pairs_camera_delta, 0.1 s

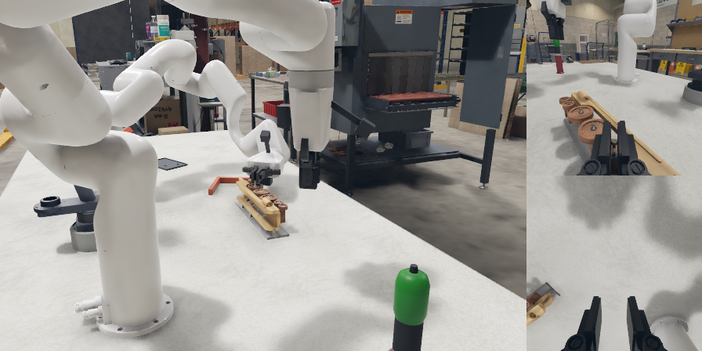R 83 -6 787, 2 96 29, -27 28 -92, 26. L -16 -1 1210, -26 27 -93, -97 -8 24, 6. Camera 1201, -1 -96 -29

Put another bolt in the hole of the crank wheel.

R: position x=+0 y=+0 z=+0 | L: position x=+0 y=-1 z=+1 rotation rx=+0.2 ry=+0.0 rz=+0.0 grip=-1
